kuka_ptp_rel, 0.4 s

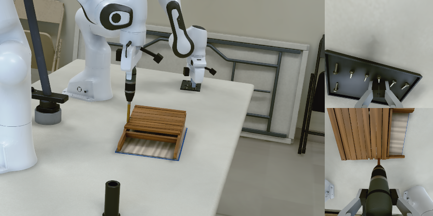R joints 27 -16 23 149 9 46 37, 332 -39 247, 0 1 -100, 11 -99 0, 37. L joints -61 31 16 134 -26 19 -178, 432 697 16, 0 0 -100, 42 -91 0, 2. Camera 830 -1692 751, -21 92 -34, 97 25 8

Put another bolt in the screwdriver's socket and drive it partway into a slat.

R: GRIP(1.3)
L: PTP_REL {A1 -2.29, A2 -4.04, A3 4.22, A4 1.77, A5 6.71, A6 4.66, A7 2.94}
L: GRIP(0.3)
